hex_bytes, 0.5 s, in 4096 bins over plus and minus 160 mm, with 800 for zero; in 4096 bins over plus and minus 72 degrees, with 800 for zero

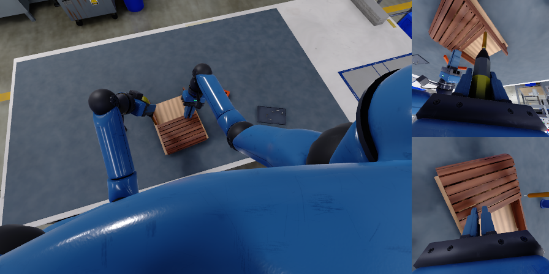R -85 795 430, -32 88 -35, -89 -41 -21, 11. L -227 642 388, 25 85 47, -88 -1 48, 38. Base. Camera 880, 0 93 37, 100 0 0

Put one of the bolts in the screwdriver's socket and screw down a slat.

800800800800800800E3083E7D585F800800800B3B800800800
